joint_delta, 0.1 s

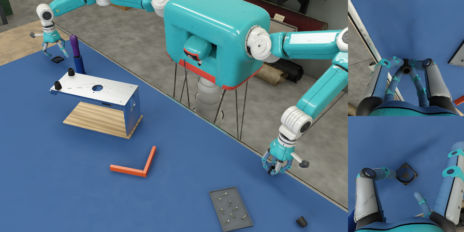R joints 59 84 -68 56 -78 78 -25, 455 -664 44, 0 0 -100, -99 -17 0, 55, tips 0 -34 115, 96 0 108, 0 34 115, -96 0 109. L joints 34 119 -64 120 -78 40 44, 308 536 36, 17 -4 -99, 85 52 12, 17, tips 0 15 122, 16 0 122, 0 -16 122, -15 0 122. Torso joints 338. Base. Camera 1054 800 910, -53 -53 -66, -71 70 1

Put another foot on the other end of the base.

R500500500500500500500501t500500500i500500500m500501500r499500499 L520514532520516540502485t500486493i481501490m500519489r519501489 B500500500
